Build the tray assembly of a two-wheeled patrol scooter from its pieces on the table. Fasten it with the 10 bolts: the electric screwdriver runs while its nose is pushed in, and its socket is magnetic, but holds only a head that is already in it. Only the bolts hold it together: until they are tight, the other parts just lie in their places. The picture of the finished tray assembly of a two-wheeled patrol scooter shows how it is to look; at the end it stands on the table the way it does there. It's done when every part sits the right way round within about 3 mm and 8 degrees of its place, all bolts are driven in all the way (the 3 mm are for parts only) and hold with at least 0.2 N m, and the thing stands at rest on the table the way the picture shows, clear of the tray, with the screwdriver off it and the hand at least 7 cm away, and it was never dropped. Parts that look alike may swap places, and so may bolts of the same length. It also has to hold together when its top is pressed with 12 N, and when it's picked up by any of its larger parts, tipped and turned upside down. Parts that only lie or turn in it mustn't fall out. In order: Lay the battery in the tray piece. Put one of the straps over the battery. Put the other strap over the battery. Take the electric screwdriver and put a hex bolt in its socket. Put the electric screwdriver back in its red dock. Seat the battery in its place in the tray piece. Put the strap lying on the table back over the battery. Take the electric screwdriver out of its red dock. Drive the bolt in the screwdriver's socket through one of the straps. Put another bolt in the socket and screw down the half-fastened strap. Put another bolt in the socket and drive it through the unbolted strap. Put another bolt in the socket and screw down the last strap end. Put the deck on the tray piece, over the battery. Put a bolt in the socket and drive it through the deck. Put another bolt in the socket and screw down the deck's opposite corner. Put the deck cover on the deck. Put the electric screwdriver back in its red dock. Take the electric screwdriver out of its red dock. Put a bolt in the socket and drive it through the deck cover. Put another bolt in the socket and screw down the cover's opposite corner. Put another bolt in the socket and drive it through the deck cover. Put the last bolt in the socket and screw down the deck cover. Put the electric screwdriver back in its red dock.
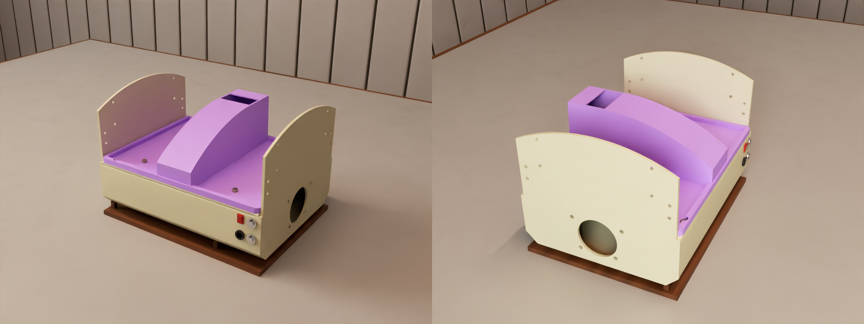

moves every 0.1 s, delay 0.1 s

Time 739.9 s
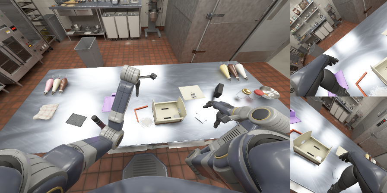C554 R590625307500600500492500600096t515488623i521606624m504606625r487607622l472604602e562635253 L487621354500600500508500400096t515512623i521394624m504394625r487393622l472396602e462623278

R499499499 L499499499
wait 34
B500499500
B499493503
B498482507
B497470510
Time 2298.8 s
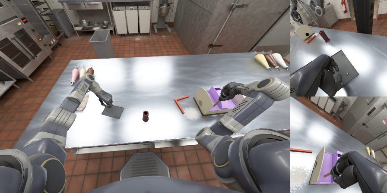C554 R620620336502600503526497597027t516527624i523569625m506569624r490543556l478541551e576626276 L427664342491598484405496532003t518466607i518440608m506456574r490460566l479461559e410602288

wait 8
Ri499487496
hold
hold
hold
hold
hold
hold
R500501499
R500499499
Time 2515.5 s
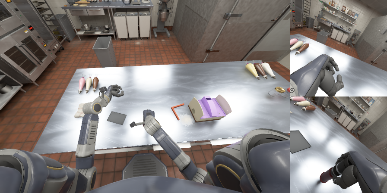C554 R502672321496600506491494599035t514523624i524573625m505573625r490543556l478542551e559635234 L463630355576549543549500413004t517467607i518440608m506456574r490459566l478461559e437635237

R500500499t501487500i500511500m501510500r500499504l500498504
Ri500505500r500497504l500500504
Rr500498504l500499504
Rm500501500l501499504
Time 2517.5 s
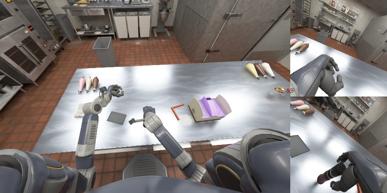C554 R502657322496600506491494599063t515508624i524586625m506586625r490540566l479539560e557636240 L463630355576549543549500413004t517467607i518440608m506457574r490459566l478461559e437635237

R500466500
R500474499
R500484499
hold
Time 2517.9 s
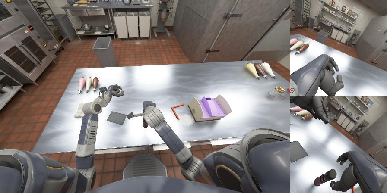C554 R502644322496600506491494599063t515508624i524586625m506586625r490540566l479539560e555636247 L463630355576549543549500413004t517467607i518440608m506456574r490459566l478461559e437635237

hold
hold
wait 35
Lt500503500i499497500
Lt500509501i499491500
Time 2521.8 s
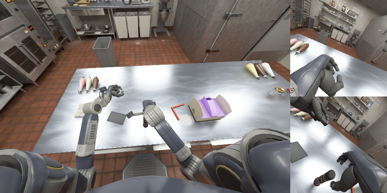C554 R502644322496600506491494599063t515508624i524586625m506586625r490540566l479539560e554636247 L463630355576549543549500413004t517467607i518440608m506456574r490459566l478461559e437635237

hold
hold
Lt500502499
hold
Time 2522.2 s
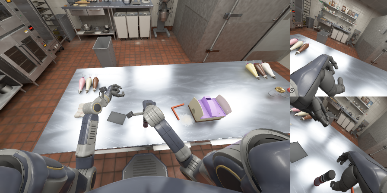C554 R502644322496600506491494599063t515508624i524586625m506586625r490540566l479539560e554636247 L463630355576549543549500413017t517475607i517431608m506456574r490459566l478461559e437635237

Lt500502499i500498500
Lt498510502i498490501
hold
hold
hold
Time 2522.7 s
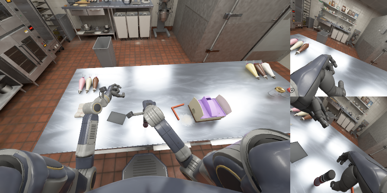C554 R502644322496600506491494599063t515508624i524585625m506586625r490540566l479539560e554636247 L463630355576549543549500413031t515485608i516421609m506456574r490459566l478461559e437635237

Lt500501500
hold
hold
hold
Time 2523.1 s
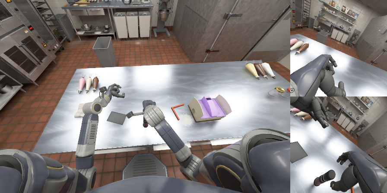C554 R502644322496600506491494599063t515508624i524586625m506586625r490540566l479539560e554636247 L463630355576549543549500413032t515486608i516421609m506456574r490459566l478461559e437635237

hold
hold
hold
hold
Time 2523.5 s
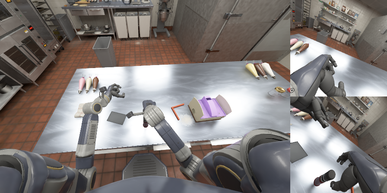C554 R502644322496600506491494599063t515508624i524586625m506586625r490540566l479539560e554636247 L463630355576549543549500413032t515486608i516421609m506456574r490459566l478461559e437635237

done
